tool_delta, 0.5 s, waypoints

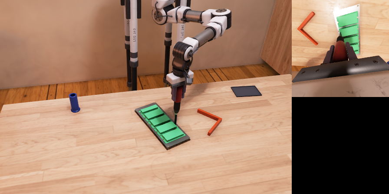R 145 708 971, -1 100 1, -87 0 -49, 35. Base. Camera 894, 0 59 81, 100 0 0

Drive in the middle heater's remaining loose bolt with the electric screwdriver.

R474500470501500500465
